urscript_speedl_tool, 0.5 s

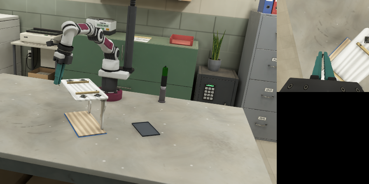R -329 424 1312, -21 98 0, 44 9 89, 6. Camera 669, 3 32 95, 100 -9 0

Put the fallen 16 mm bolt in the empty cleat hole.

speedl(in_tool([-0.036, 0.037, -0.021, 0.04, 0.66, -0.23]), a=5)
rq_move(254)
